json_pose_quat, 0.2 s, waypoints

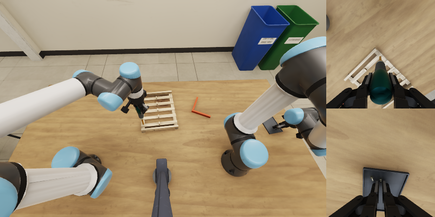R 264 -751 30, 19 7 -98, -29 96 1, 7. L 318 113 201, 0 1 -100, 64 77 1, 37. Camera -91 -2 850, 53 -2 -85, -3 -100 0
{"right": {"position": [0.264, -0.751, 0.030], "rotation": [0.102, -0.147, 0.984, 0.018], "gripper": 0.007}, "left": {"position": [0.318, 0.113, 0.201], "rotation": [0.000, -0.339, -0.941, -0.005], "gripper": 0.037}}

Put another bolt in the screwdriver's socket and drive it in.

{"right": {"position": [0.264, -0.750, 0.030], "gripper": 0.009}, "left": {"position": [0.318, 0.113, 0.199], "gripper": 0.027}}
